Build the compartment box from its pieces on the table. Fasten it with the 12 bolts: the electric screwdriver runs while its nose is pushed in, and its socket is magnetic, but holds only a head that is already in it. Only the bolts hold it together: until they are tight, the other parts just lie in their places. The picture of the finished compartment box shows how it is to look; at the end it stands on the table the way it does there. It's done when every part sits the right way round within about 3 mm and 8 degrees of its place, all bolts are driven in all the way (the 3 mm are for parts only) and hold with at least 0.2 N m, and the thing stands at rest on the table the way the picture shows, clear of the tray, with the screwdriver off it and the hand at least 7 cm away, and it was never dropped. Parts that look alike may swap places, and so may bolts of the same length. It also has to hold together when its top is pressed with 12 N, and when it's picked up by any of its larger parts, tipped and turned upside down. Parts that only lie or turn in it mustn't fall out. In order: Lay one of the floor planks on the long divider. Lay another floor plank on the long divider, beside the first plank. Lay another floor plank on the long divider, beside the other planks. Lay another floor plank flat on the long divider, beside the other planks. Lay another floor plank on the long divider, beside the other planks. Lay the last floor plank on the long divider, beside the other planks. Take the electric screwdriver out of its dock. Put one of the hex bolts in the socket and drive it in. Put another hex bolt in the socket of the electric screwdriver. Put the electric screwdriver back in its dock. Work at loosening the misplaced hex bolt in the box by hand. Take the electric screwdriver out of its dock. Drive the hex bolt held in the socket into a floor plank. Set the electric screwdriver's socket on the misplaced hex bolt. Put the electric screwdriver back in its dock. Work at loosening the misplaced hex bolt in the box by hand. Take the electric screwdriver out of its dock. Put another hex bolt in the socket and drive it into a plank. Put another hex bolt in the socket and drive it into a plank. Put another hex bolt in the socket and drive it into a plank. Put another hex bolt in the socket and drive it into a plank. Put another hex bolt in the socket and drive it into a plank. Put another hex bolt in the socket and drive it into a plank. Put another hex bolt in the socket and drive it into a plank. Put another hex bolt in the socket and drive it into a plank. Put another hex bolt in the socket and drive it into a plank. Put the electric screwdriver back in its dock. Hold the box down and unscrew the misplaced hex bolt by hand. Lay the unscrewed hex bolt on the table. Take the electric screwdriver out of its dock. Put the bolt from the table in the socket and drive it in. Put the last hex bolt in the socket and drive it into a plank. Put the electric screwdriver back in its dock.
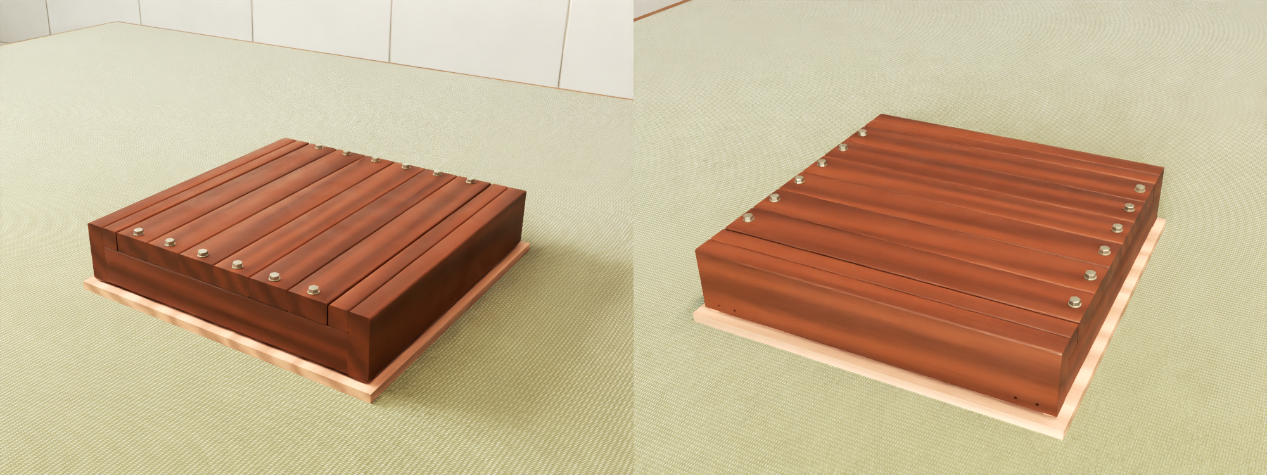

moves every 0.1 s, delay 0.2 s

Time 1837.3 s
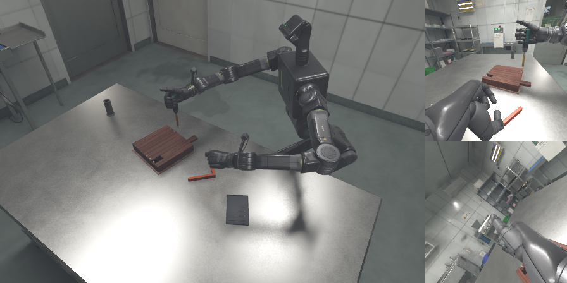C544 R451698517492498400400500508000t566595580i522546572m505544572r488542571l471546572e523719624 L503738469491580560598519489006t517468607i518438608m507456574r490460566l479461560e609704438

R501507500501499502500 L517505466487514502500
R502505501 L515505467487514502500
R502504501 L515505466486514501500
R501504501 L517506466486514501500
L518505466486514502500
